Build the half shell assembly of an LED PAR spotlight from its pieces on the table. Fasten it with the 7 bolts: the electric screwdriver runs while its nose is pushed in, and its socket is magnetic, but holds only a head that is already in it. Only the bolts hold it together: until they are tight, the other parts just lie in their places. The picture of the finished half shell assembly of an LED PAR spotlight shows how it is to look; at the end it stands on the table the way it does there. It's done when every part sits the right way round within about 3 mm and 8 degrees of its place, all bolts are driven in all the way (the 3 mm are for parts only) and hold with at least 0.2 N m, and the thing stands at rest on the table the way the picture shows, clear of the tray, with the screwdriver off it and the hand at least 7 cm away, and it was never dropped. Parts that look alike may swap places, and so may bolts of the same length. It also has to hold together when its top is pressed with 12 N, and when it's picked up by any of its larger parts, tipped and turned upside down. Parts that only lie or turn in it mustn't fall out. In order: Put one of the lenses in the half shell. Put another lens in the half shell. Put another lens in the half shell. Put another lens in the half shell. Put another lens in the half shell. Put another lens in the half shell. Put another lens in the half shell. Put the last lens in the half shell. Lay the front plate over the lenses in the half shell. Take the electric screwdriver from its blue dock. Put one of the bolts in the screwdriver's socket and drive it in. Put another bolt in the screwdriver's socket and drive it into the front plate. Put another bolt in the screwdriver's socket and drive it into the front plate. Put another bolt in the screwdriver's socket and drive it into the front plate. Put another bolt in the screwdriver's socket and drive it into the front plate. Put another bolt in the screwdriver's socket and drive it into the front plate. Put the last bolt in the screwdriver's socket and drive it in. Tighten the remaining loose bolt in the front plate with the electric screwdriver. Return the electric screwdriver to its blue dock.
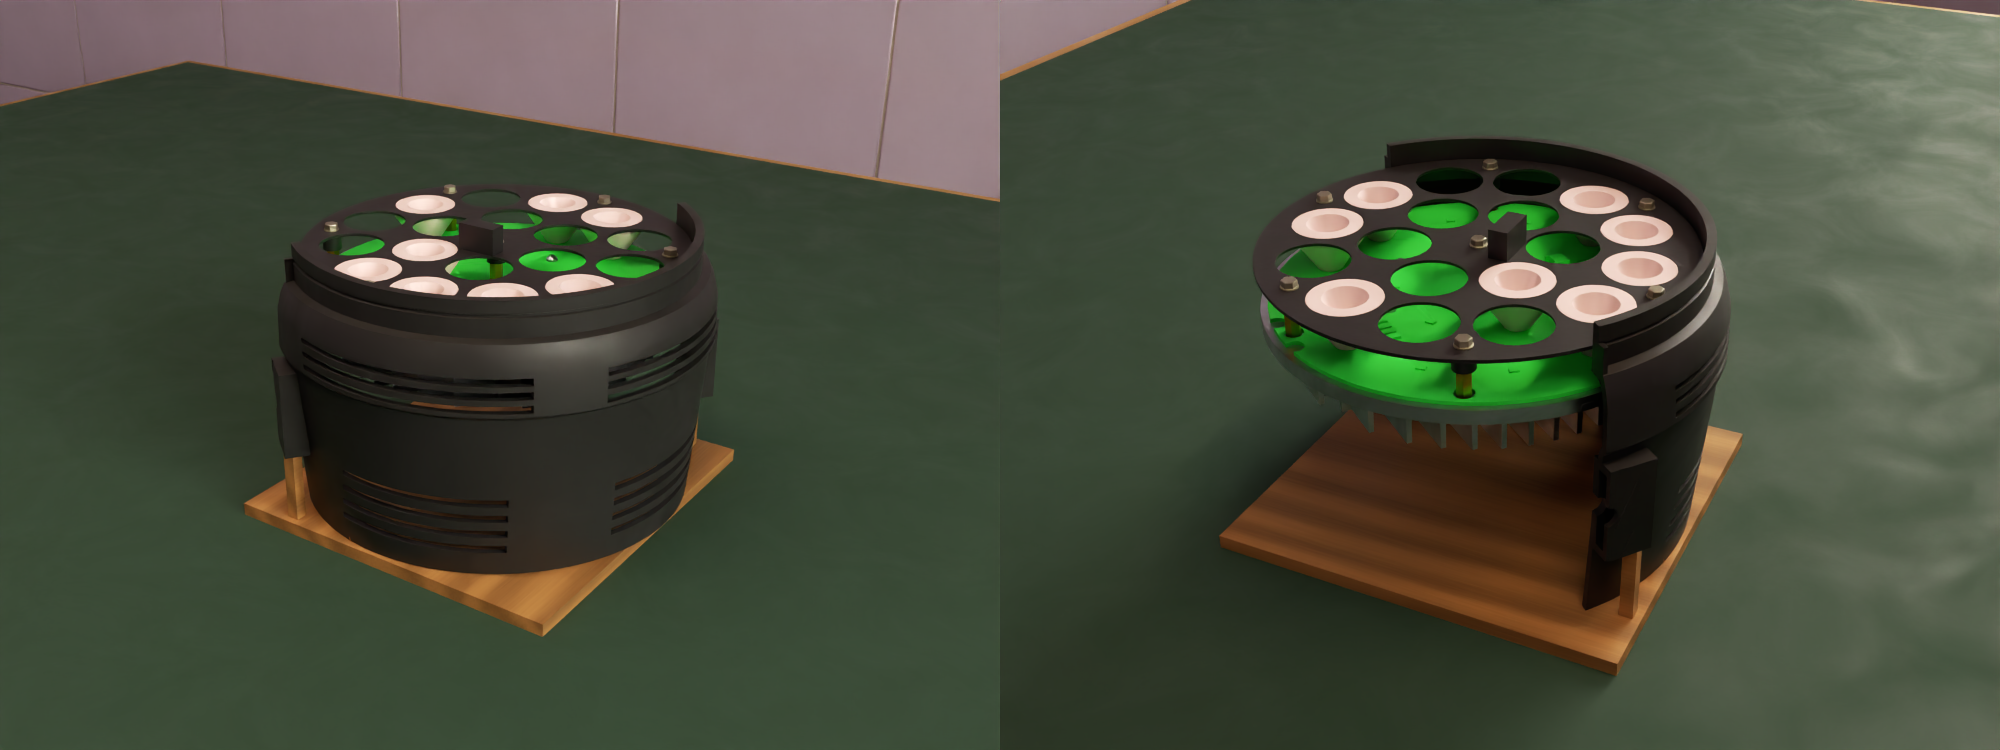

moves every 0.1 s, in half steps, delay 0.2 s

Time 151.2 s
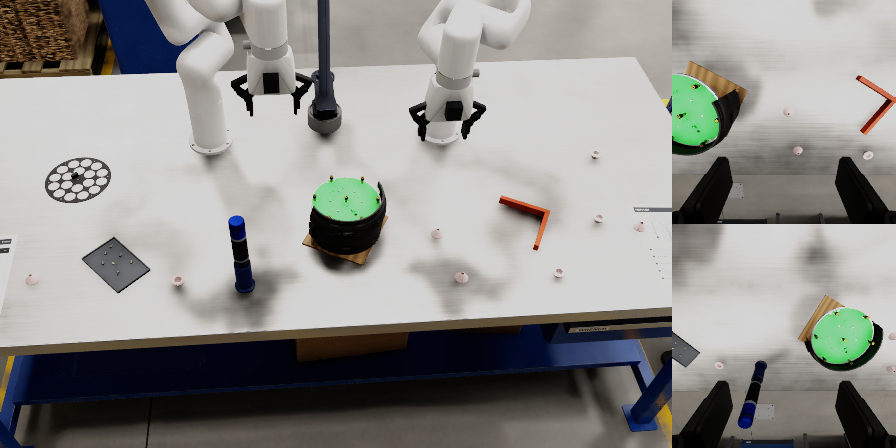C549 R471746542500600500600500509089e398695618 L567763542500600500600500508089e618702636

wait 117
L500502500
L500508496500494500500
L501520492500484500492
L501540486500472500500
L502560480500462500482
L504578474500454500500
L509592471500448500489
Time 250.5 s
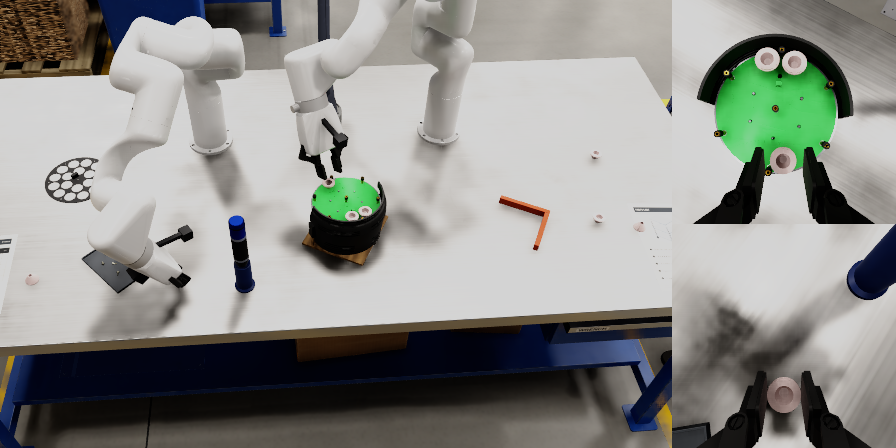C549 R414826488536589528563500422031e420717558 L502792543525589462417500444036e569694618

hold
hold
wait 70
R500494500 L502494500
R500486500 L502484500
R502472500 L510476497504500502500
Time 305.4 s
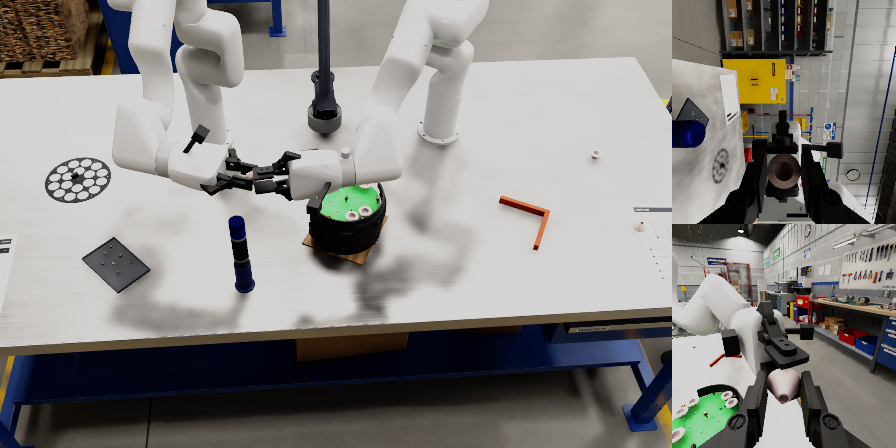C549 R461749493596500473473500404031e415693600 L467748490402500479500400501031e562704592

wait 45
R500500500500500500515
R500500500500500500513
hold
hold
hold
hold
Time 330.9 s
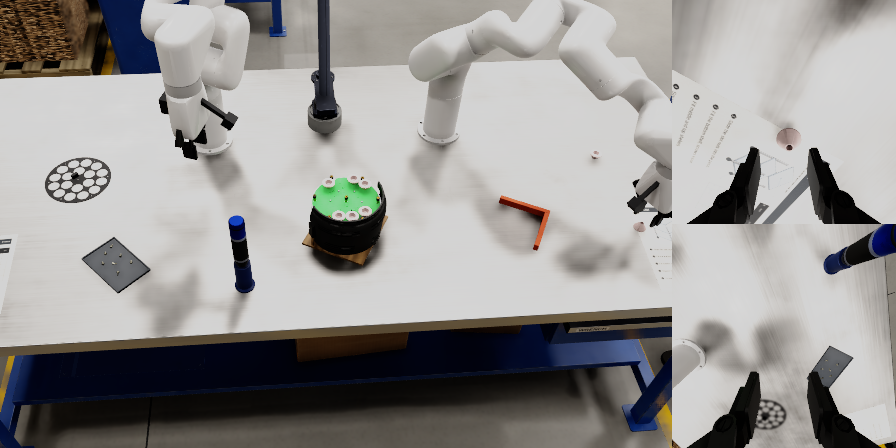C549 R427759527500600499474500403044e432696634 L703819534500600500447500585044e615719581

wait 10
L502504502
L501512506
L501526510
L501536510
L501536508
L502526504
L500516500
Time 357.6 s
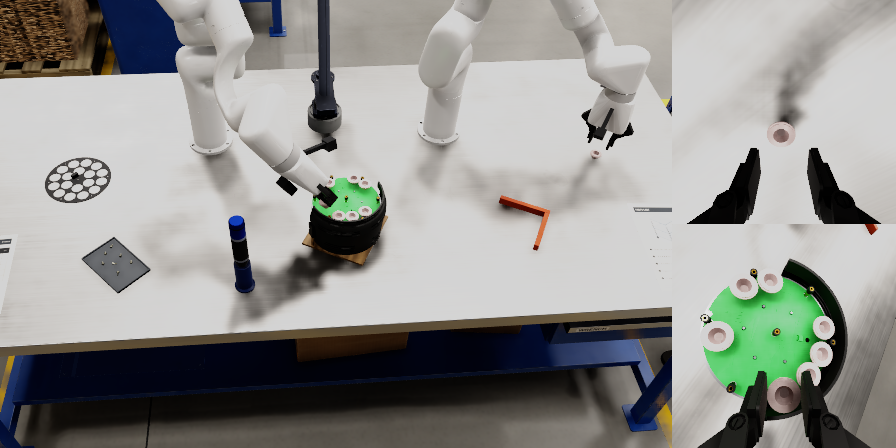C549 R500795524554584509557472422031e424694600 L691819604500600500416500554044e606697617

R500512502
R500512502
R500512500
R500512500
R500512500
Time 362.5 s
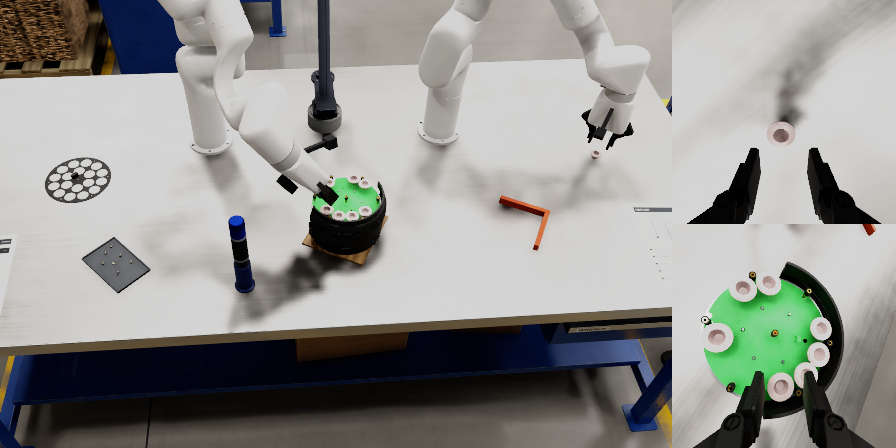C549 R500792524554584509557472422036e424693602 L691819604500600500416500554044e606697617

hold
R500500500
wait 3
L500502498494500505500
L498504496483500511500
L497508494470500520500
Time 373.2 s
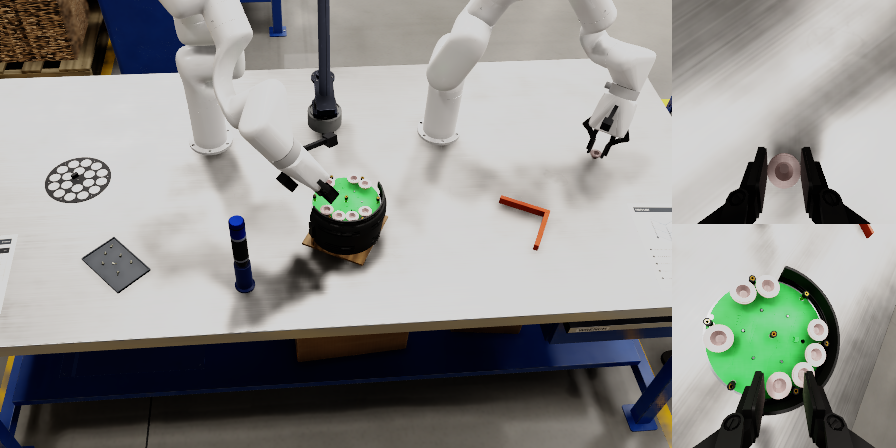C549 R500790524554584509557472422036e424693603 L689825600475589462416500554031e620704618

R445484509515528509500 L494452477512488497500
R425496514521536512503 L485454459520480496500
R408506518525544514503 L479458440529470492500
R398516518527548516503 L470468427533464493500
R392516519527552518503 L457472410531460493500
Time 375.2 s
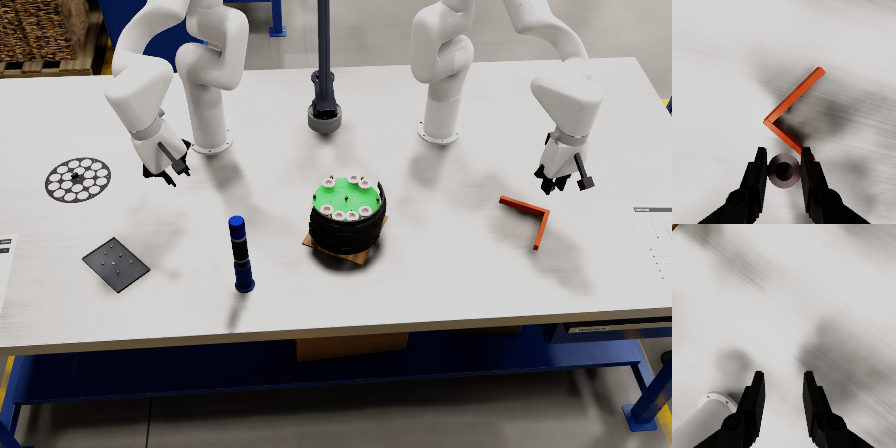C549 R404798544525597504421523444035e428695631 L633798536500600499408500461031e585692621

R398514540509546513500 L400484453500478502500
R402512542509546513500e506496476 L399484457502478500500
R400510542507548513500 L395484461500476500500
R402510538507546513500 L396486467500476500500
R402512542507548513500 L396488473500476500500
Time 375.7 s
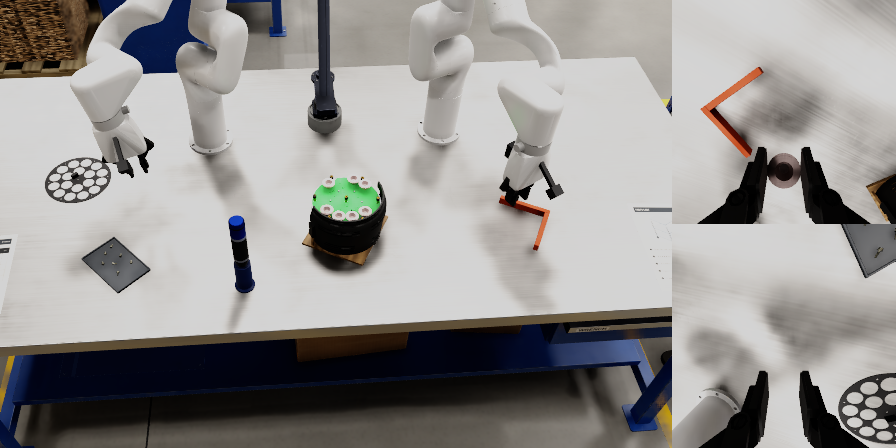C549 R378801554518598503403518483029e428694625 L608794524500600499418500443031e582693620

R402516546505550512503 L394488475500478500500
R402514546503552512500 L395488479500478500500
R402516544503552512500 L395488483500476500500
R402518546503554512494 L391484487498474500500
R410522543503552512500 L394484493498474498500
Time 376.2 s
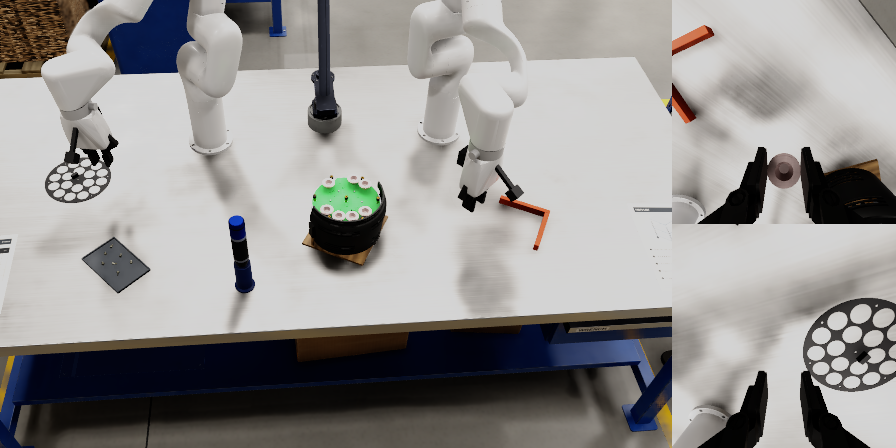C549 R352805566509600501405509529032e422692618 L580790518501600500432500426031e580693618

R423526536501546512500 L396484499498472498500
R440532527499536510500 L392484501498470496500
R458534519499524506500 L395484503498470496500
R473532512500514504500 L395486509499468494500
R490524505 L397484513499466492500
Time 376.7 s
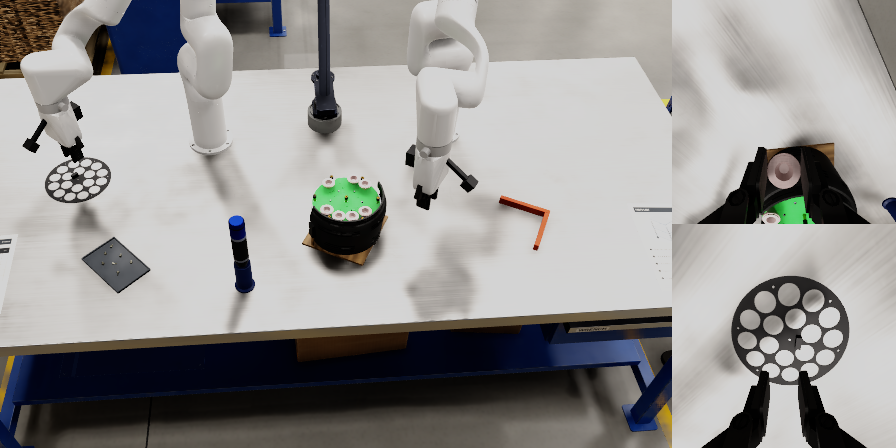C549 R333812575501600500423501564027e411692612 L552786516504600498453500412031e578693615

R500518502500502502500 L394484519497462488500
L396486523498458482500
L401490528498456478500
L407496530496454474500e474526430
L419506533496456472500
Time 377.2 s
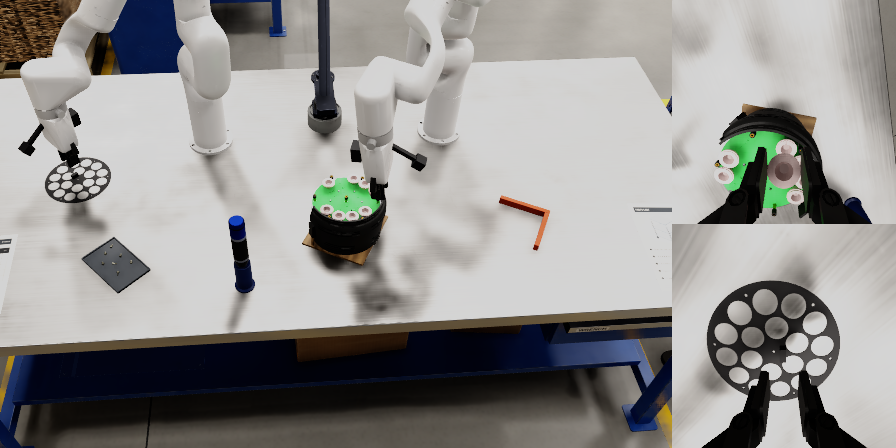C549 R331816576500600500426500567027e408693610 L525782521515599499485501401031e574696605

L433520532496462472500
L454530526496472476500
L477540516497482484500
L487538511499490492500
L496528504
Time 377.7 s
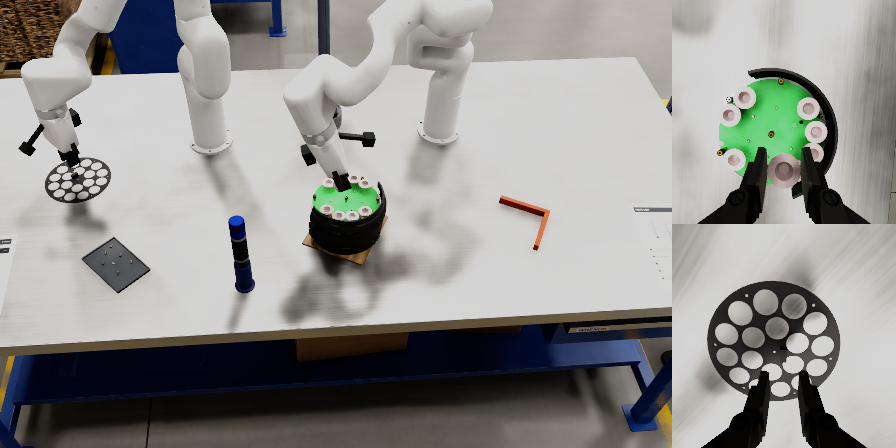C549 R331816576500600500426500567027e408693610 L508787528536593504518498402031e565704591

L498518502
hold
L500502500
hold
hold
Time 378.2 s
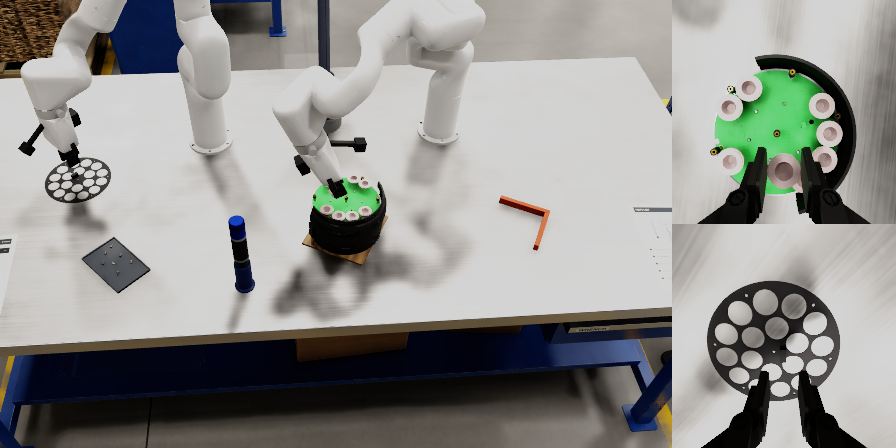C549 R331816576500600500426500567027e408693610 L507792529538592505520497402031e564705589

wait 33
L498504500
L498506500
L500510500500500498500
L500510500
L500512500
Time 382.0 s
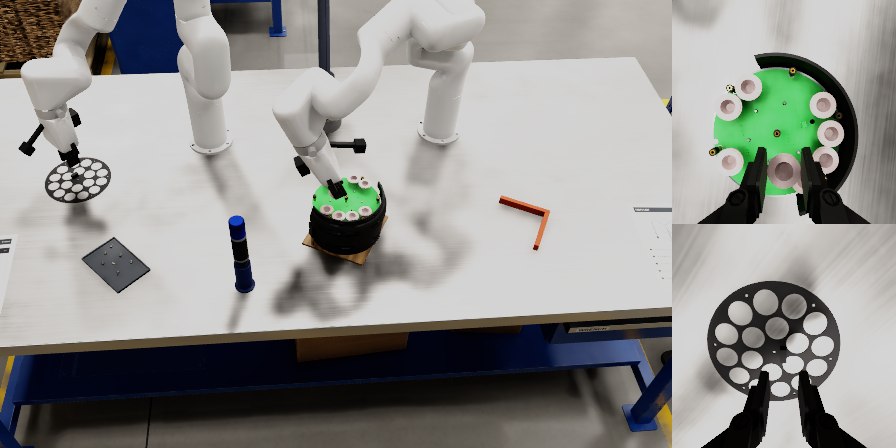C549 R331816576500600500426500567027e408693610 L507793529538592505521497402031e563706589

L500510500
L500512500
L498514500
L498512500
L500512500
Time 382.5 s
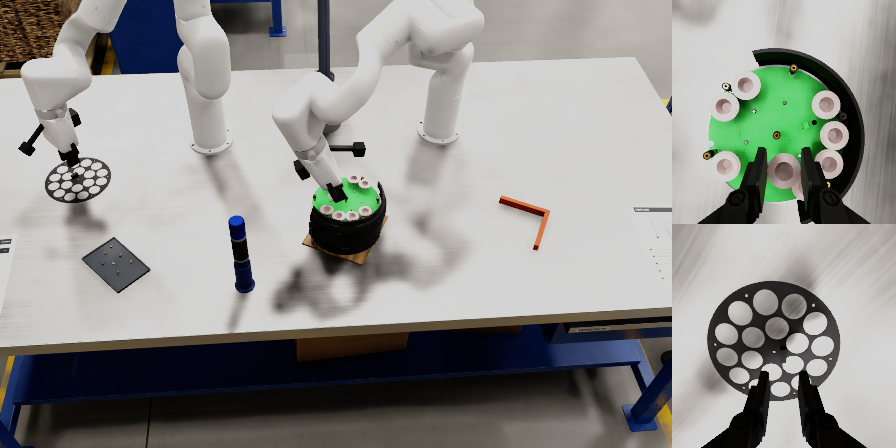C549 R331816576500600500426500567027e408693610 L506796529539592505521497402031e563706588

L500512500
L502512500
L502510500
L500512500
L500512500
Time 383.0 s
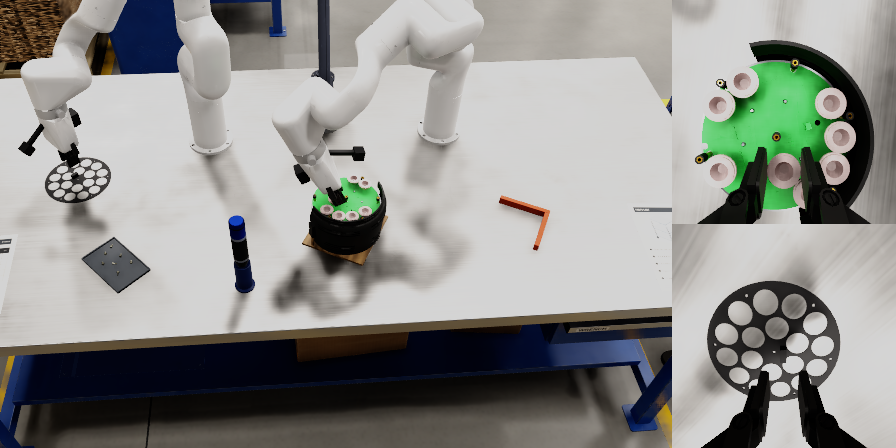C549 R331816576500600500426500567027e408693610 L507799529539592505520497402031e563707587

L500510500
L500500500
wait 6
L500500500500500500514
L502500500500500500505
hold
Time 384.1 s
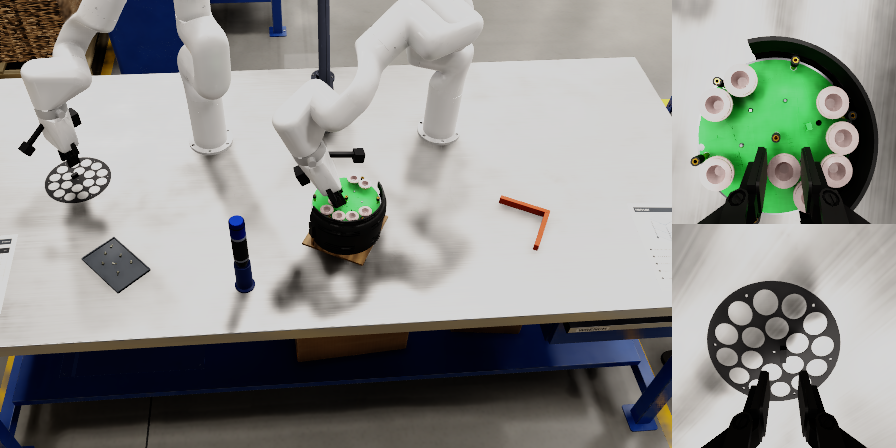C549 R331816576500600500426500567027e408693610 L506800529539592505521497402031e562707587

hold
hold
L500496502
L500490502
L498476500
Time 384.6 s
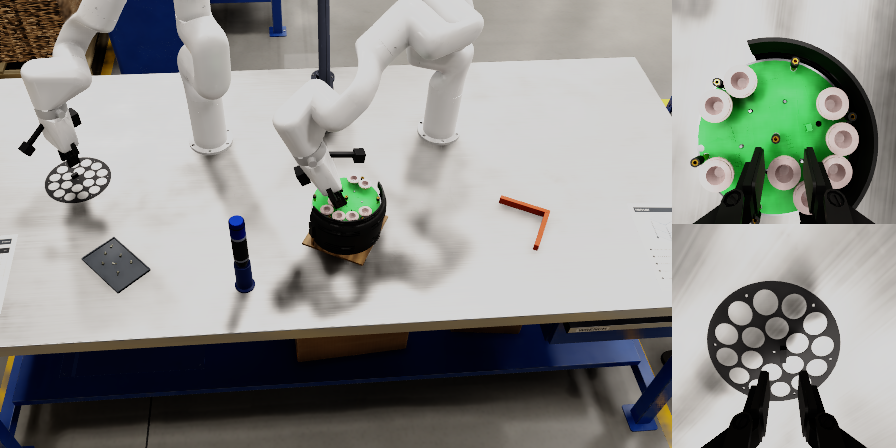C549 R331816576500600500426500567027e408693610 L507800529539592505521497402036e563707587

L498464498
L498462498
L500468500
L500482500
hold
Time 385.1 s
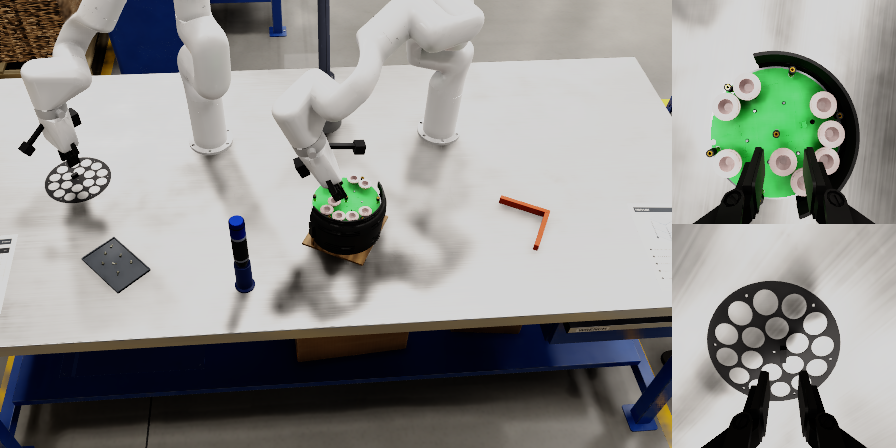C549 R331816576500600500426500567027e408693610 L507792529539592505520497402036e563705589

hold
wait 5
R500506500
R500514498
R500526498
R498532498
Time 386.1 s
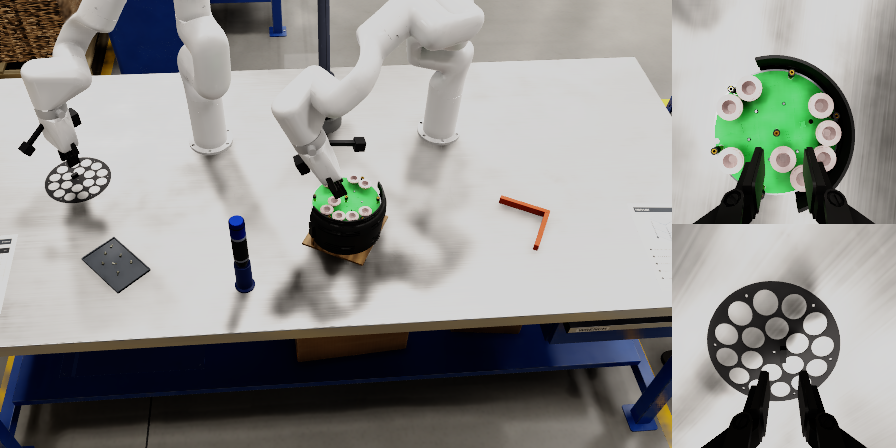C549 R331817576500600500426500567027e407693610 L507791529539592505521497402036e563705589

R498536498
R498534498
R500530498
R502526498
R502520498
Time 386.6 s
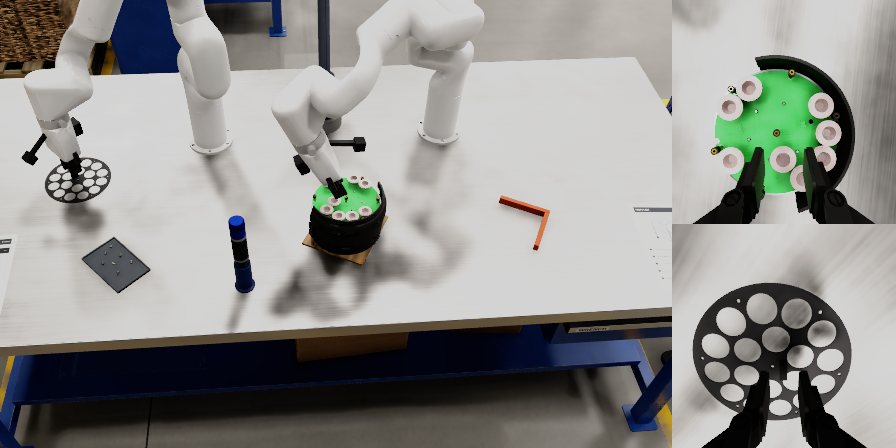C549 R330825576500600500426500567027e400695606 L507791529539592505520497402036e563705589

R500512500
R498506500
hold
R500500500
R500500500500498500474
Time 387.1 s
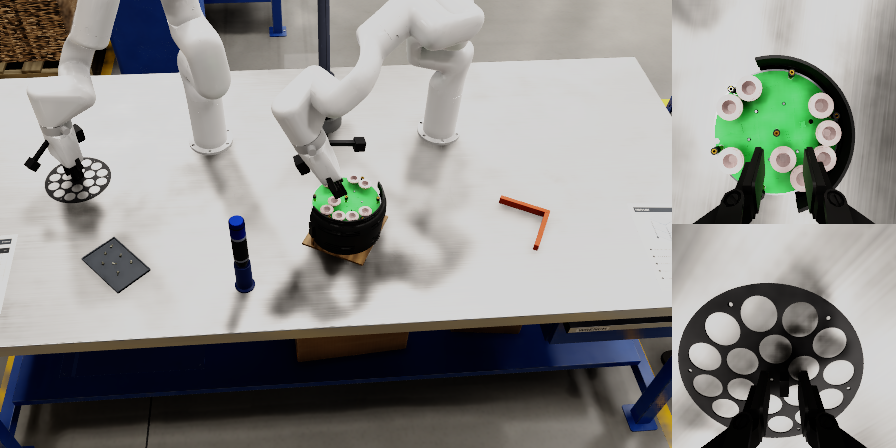C549 R330829575500600500426500567027e398695604 L507791529539592505521497402036e563705589

hold
R500500500500500500500
hold
hold
hold
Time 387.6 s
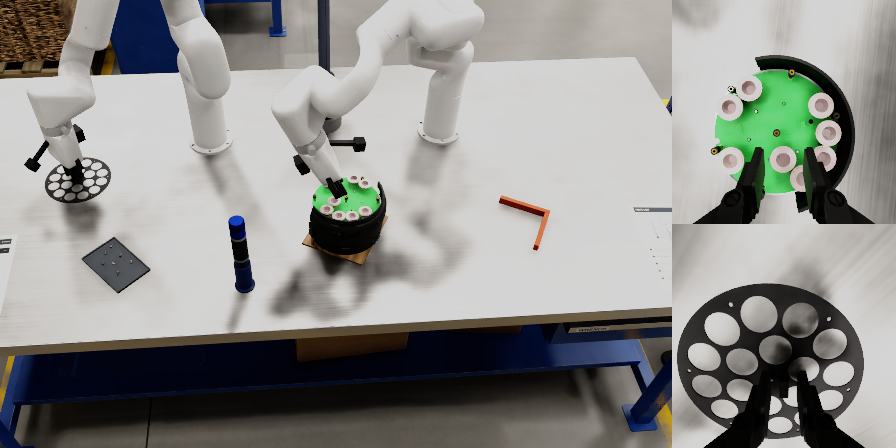C549 R330829575500600500426500567016e398695604 L507791529539592505521497402036e563705589

hold
hold
hold
hold
hold
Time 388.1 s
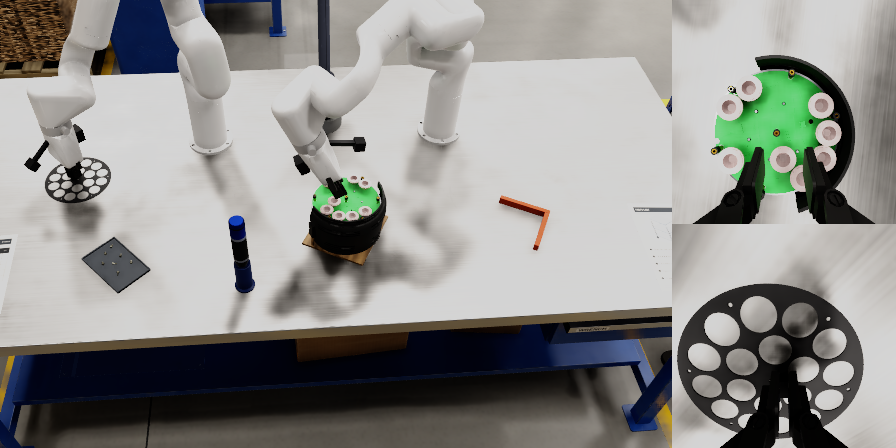C549 R330829575500600500426500567007e398695604 L507791529539592505521497402036e563705589

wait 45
R500498500 L500498500
R500492500 L500490500
R500482500 L506480501500502502500
R500472500 L516468501502510502500
R510464499 L534462505506518504504
R526458500 L549458508511528509500
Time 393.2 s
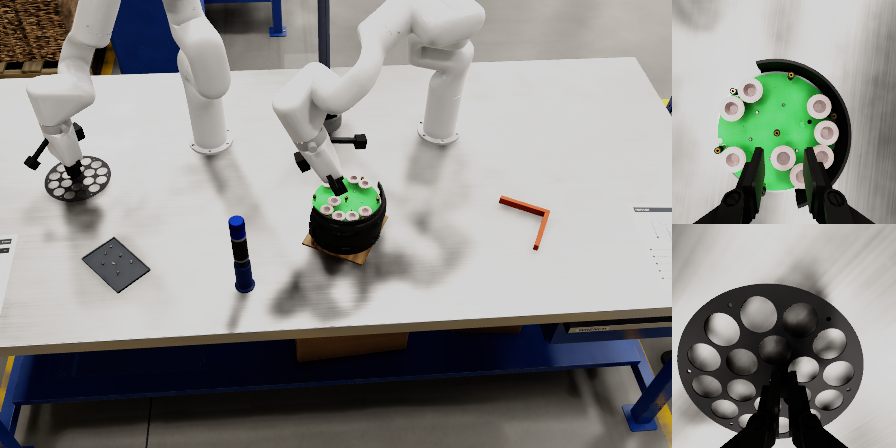C549 R330826575500600500426500567007e400695606 L508788529538592504518497402036e564704592

R546458500 L567458510515538513500
R568466500500498500500 L583464511517548513500
R589474497 L593468514517554515500
R599478494500496500500 L595470514515556515500
R603478491500494498500 L599470512515556517500
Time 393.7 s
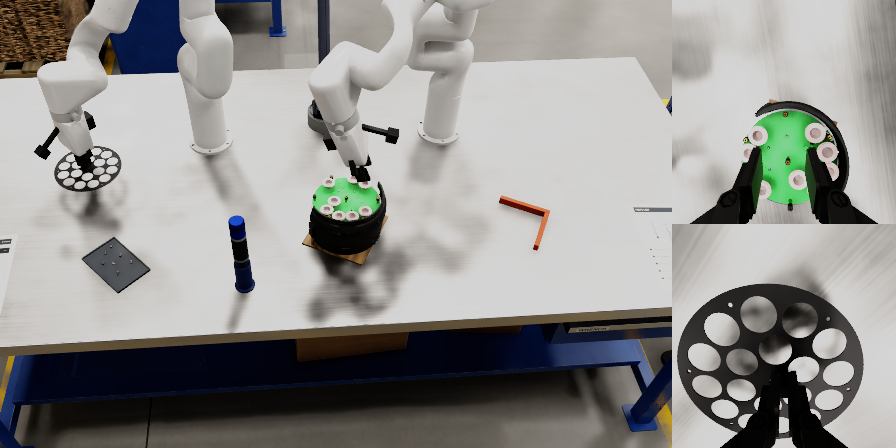C549 R345817575499600500425500566007e418692616 L526778532530595503481510402040e573694611

R602476484500492498500 L599470512513558517500
R597472474500490498500 L601468511511560515504
R588472459500488498500e558526553 L593468512511560515500
R587474449500486498500 L599468510509558515500
R585474443500484498500 L599470512507558515500
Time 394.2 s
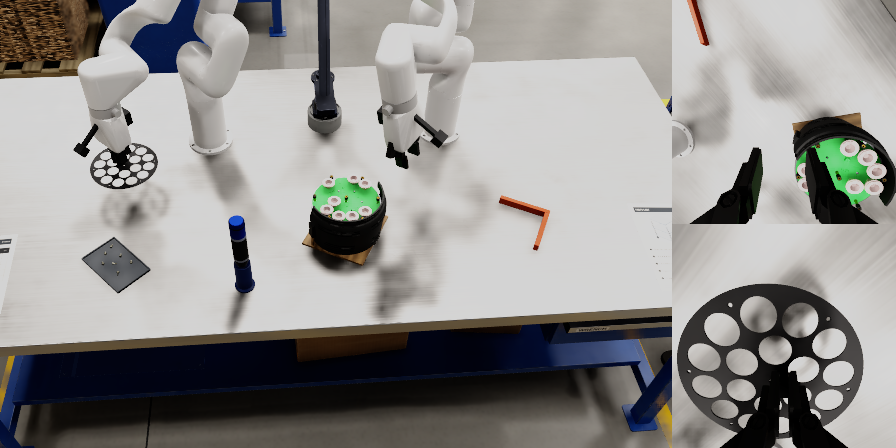C549 R370811570499600500420499560007e439698632 L552770536517598501433513427040e575693634

R587474441500482498500 L595472514507560515500
R591472443498480498500 L597474512505560514500
R594472452498478498500 L591476512503554512500
R600472460498478498500 L579478511501548510500
R603474467500476498500 L562480507499538508500
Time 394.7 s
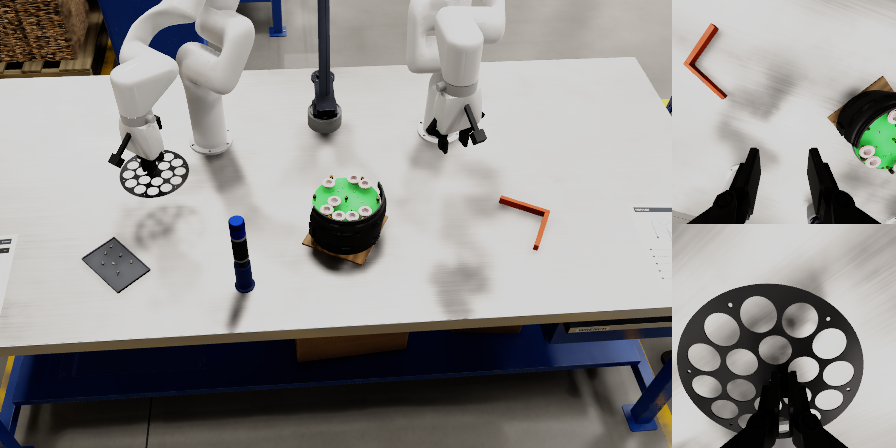C549 R393804556499600500411499547007e441702643 L577763539505600500404504471044e579694645

R602474477500474498500 L542486506499526506500
R606472483498472498500e483516537 L526488502500514502500
R607472495498470498500 L510496501500506500500
R608472505500466496500
R609470513500462498500
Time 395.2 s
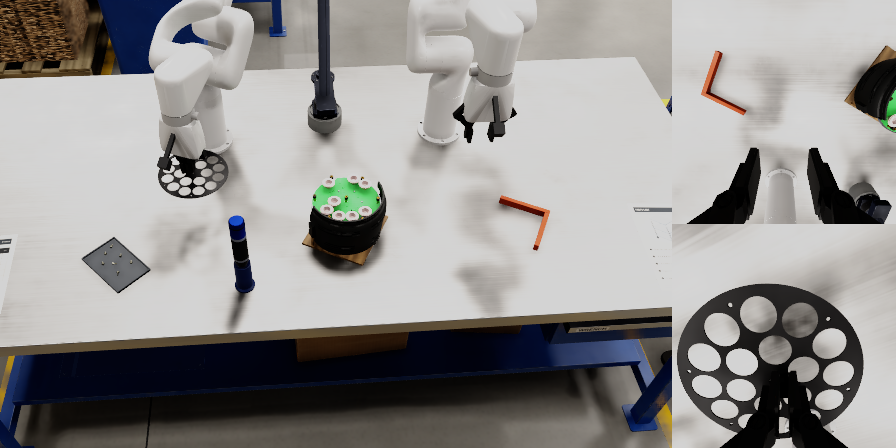C549 R420798552499600499403499525007e437707654 L587759540500600499400500492044e580695647

R607472519502456498500
R605470519500452498500
R601472517500450498500e466494503
R602472505500448498500
R601476488502448498500
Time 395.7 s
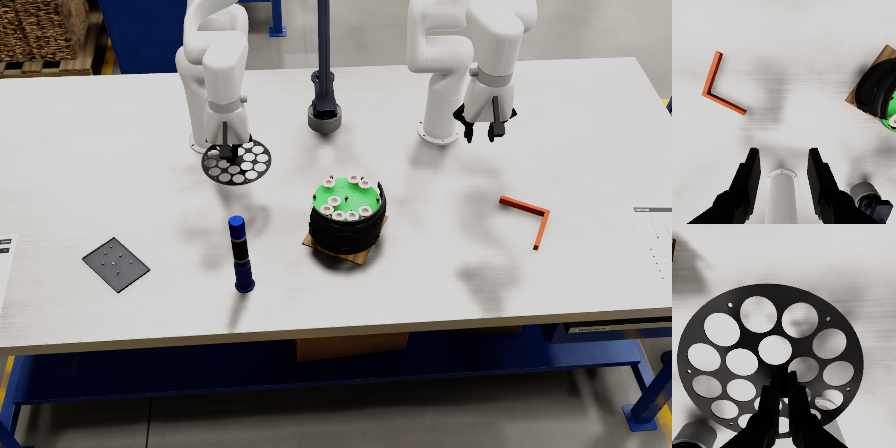C549 R447791557499600499401499486007e427709660 L587759540500600499400500492044e580695647

R603476471502448498500
R600480460500452498500
R598484456500456498500
R602488456500456498500
R602488456498456498500
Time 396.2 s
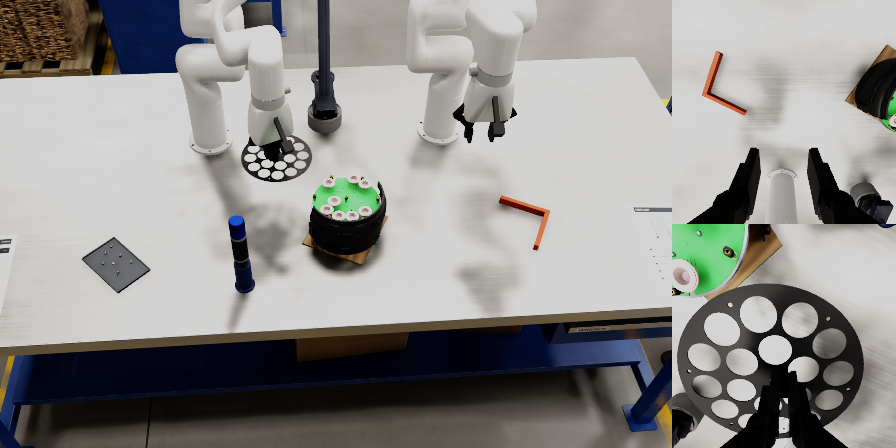C549 R472786550500600500417500445007e425698642 L587759540500600499400500492044e580695647

R600492456498456498500
R602492454498456500500
R594500458500458500500
R583508463500462498500
R569522468500470498500
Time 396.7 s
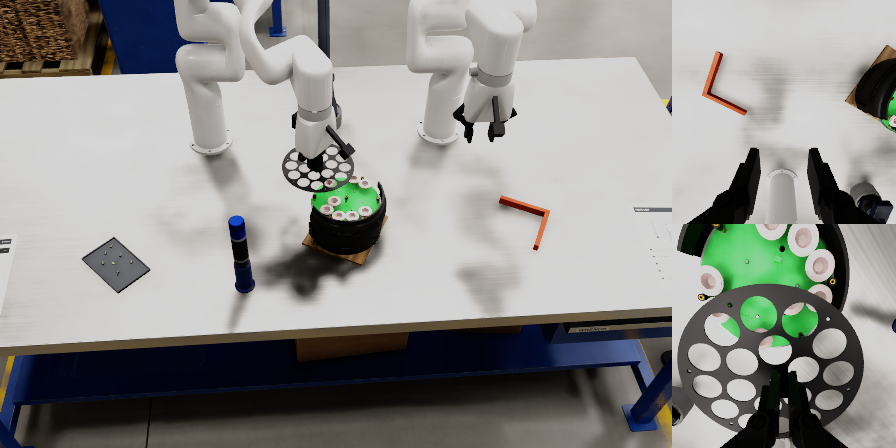C549 R498784539500600500444500417007e427693612 L587759540500600499400500492044e580695647

R548532476498480500500
R533540485498486500500
R517536493
R504528496
R500518498500500500500
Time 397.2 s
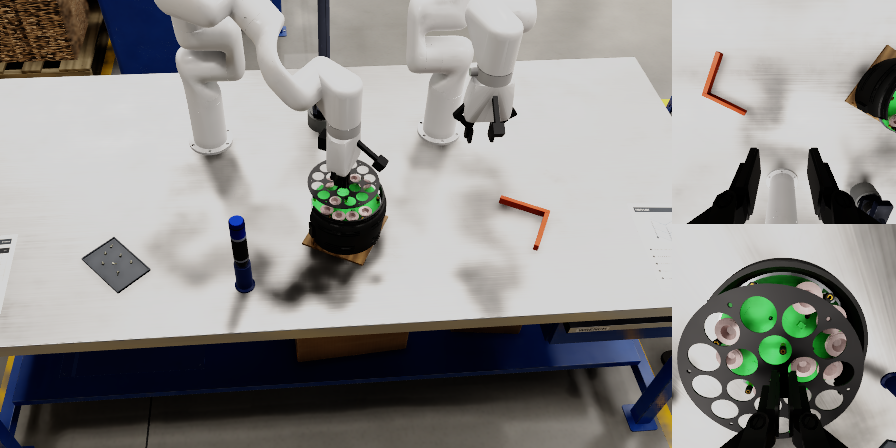C549 R510792533500600500460500408007e428696592 L587759540500600499400500492044e580695647

R498512498
hold
hold
hold
hold
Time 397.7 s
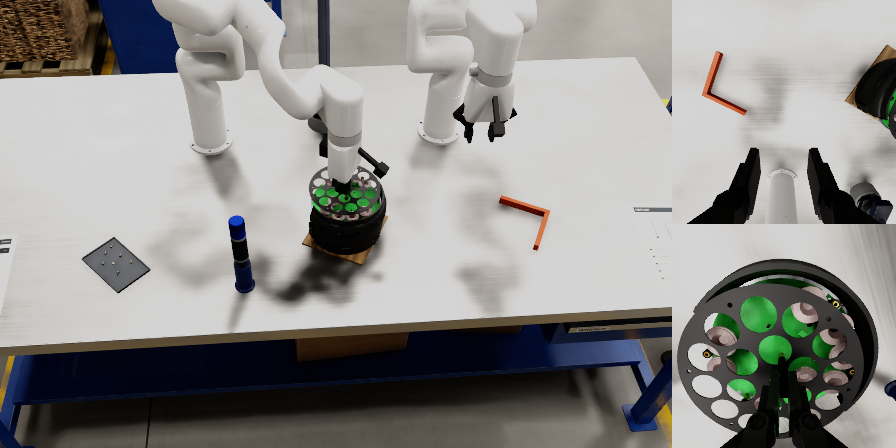C549 R510795533500600500460500408007e428697590 L587759540500600499400500492044e580695647

hold
hold
hold
hold
hold
hold
R498500500
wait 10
R500500498
R500504498500498498500
R500506498
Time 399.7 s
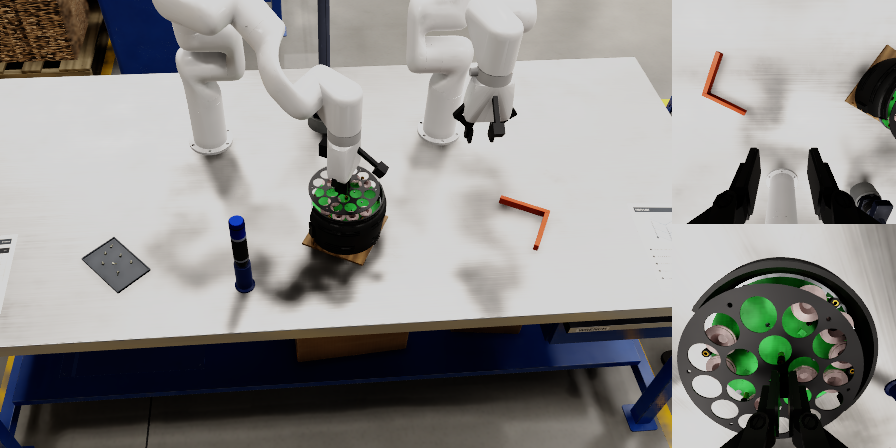C549 R510796533500600500460500408007e428697590 L587759540500600499400500492044e580695647

R500508500
R500506498498500500500
R502506494e497504488
R505504492
R505502490
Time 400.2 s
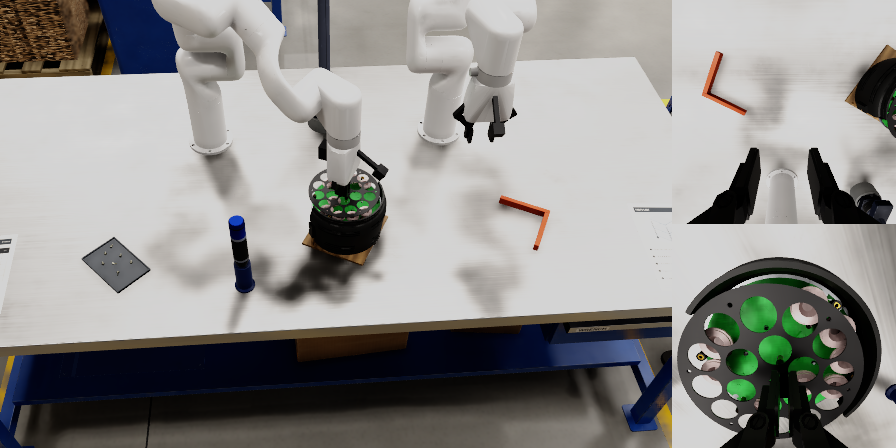C549 R510797532501600499461499408007e428697589 L587759540500600499400500492044e580695647

R505500492
R503500492
R502502498
R502502500
R502502500
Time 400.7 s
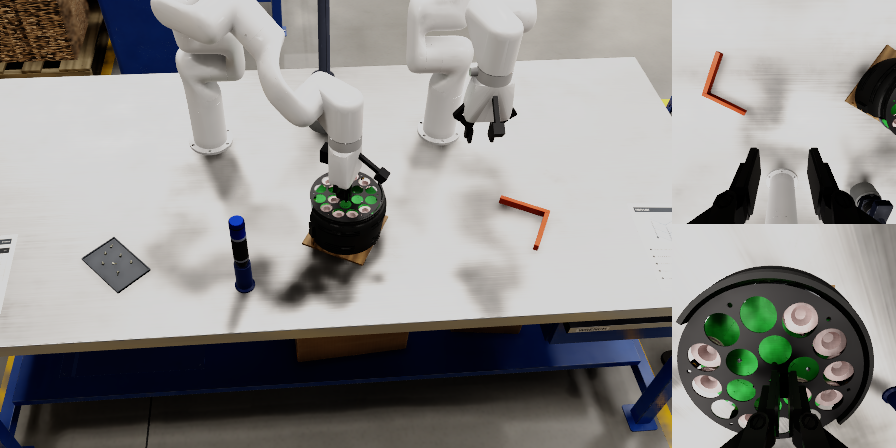C549 R511798530501600499461499408007e428698586 L587759540500600499400500492044e580695647

R500504498
hold
R500500500
hold
hold
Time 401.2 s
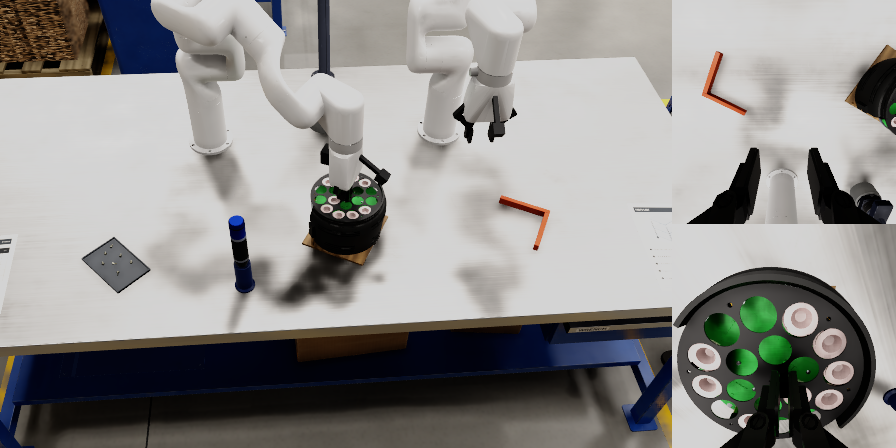C549 R511799530501600499461499408007e428699586 L587759540500600499400500492044e580695647

hold
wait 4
R500500498
hold
R500502498
R500502500
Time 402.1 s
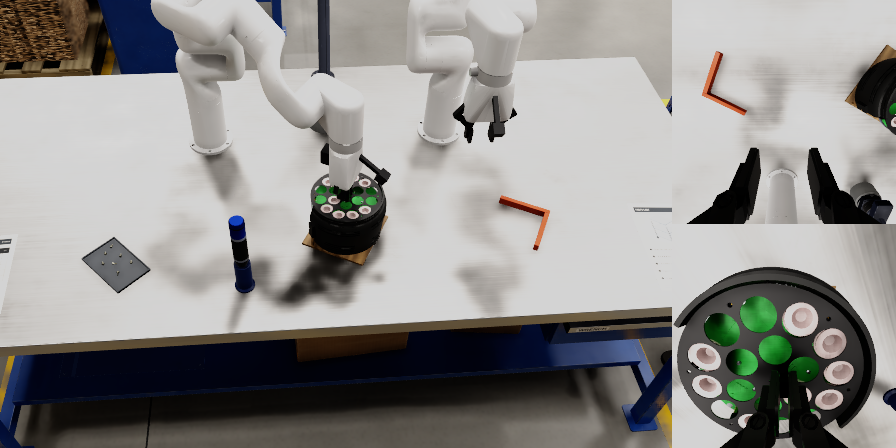C549 R511799530501600499461499408007e428699586 L587759540500600499400500492044e580695647

R500500500
hold
hold
hold
hold
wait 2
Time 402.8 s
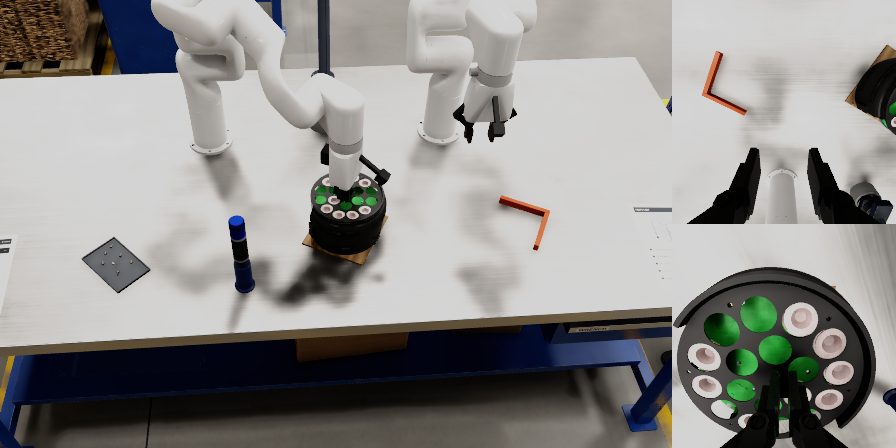C549 R511799530501600499461499408007e428699586 L587759540500600499400500492044e580695647

hold
R500498500500498500500
R498498500
R500498500
R502500502500502500500
R502500502500504500500
R502498500500506500500
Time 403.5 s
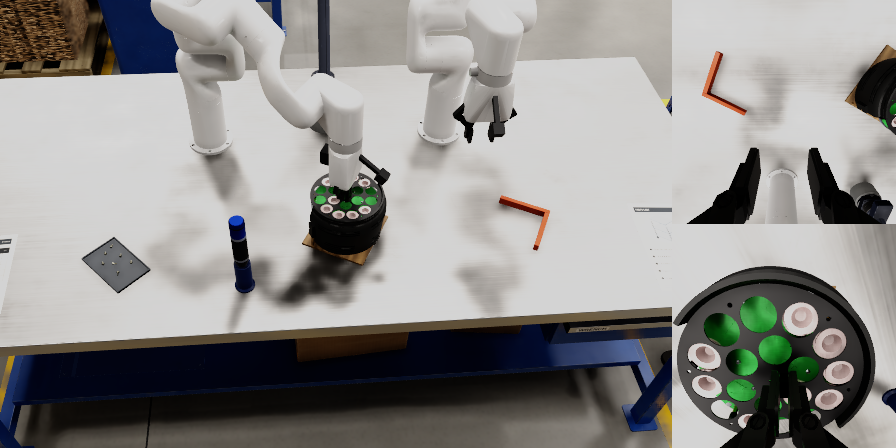C549 R511799530501600499461499408007e428699586 L587759540500600499400500492044e580695647

hold
R502498498
R502500498500498498500
R502500496
R500500498
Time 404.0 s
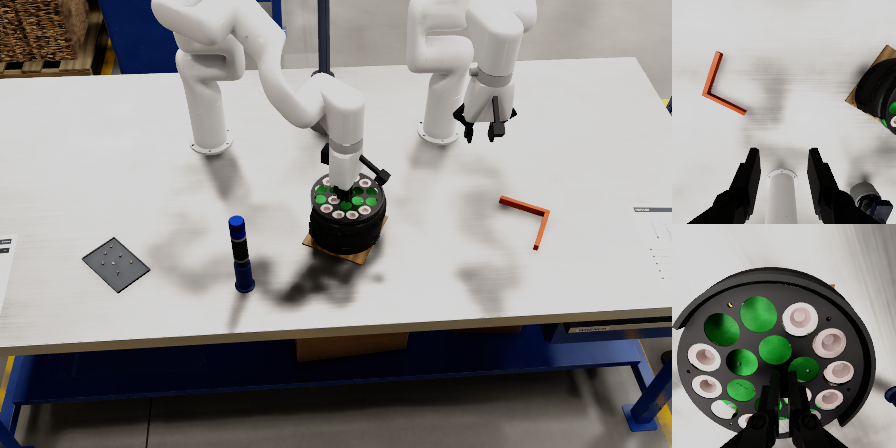C549 R511799530500600499459499409007e428699586 L587759540500600499400500492044e580695647

R500498500500502500500
R498498502
hold
R498500502500498500500
R500500502500496500500
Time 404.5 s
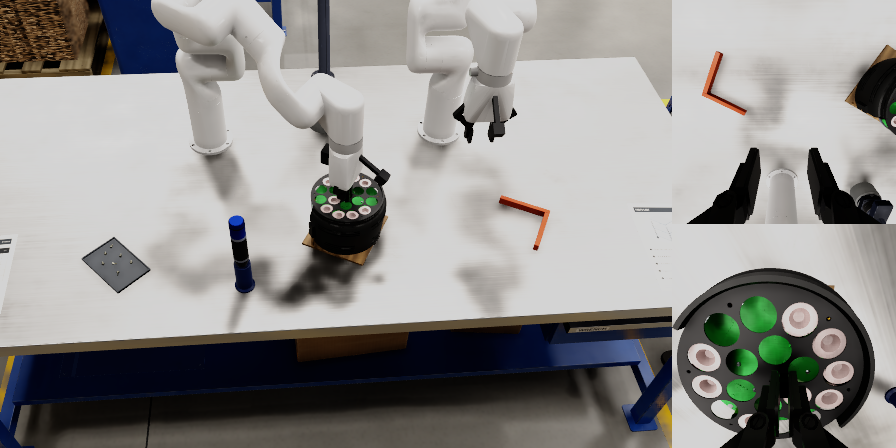C549 R511799530501600499459499409007e428698586 L587759540500600499400500492044e580695647

R502500502500494500500
R502500500
R502500498500498500500
hold
R502500498
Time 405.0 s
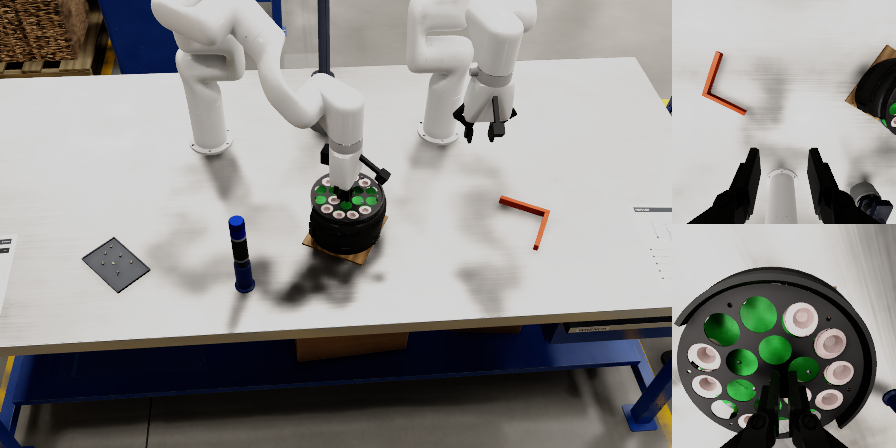C549 R511799530501600499462499407007e428699586 L587759540500600499400500492044e580695647

R500500498500504500500
R500500498500502500500
R498500500500498500500
hold
R498500502
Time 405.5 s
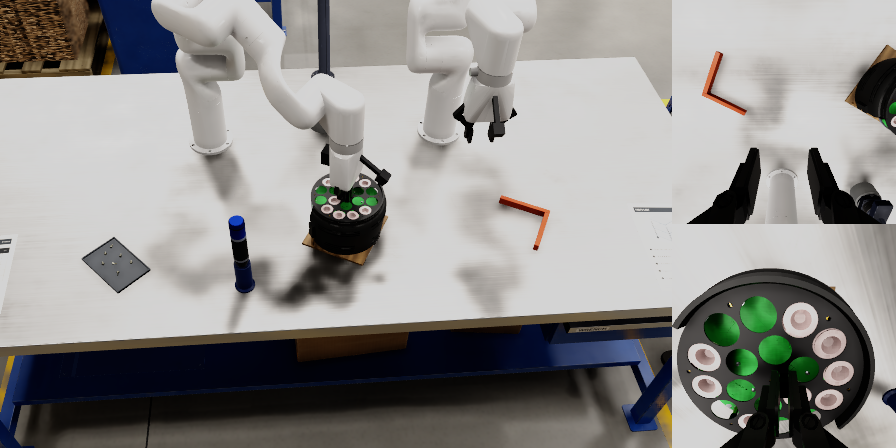C549 R511799530500600499462499408007e428699585 L587759540500600499400500492044e580695647

R498500502500502500500
R498500502500504500500
R500498502500504500500
R502498500498506500500
hold
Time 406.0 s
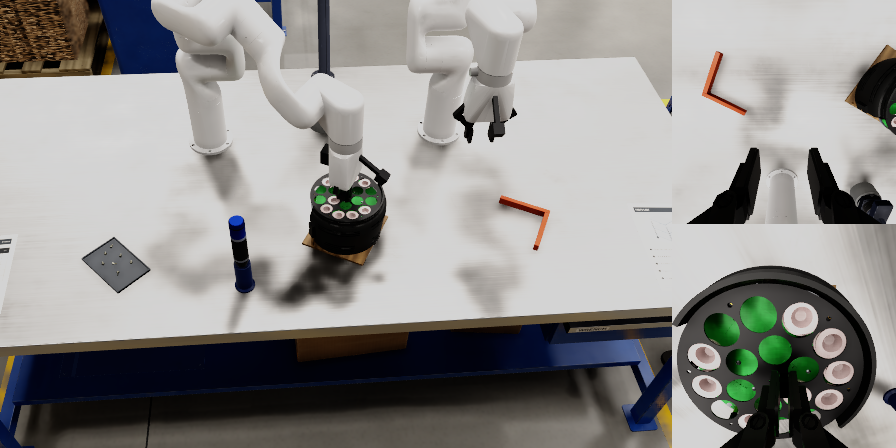C549 R511799530500600499460500408007e428699586 L587759540500600499400500492044e580695647

R502500496
R502500496500498498500
R500500498500496498500
R498500500500498500500
R498500500500502500500
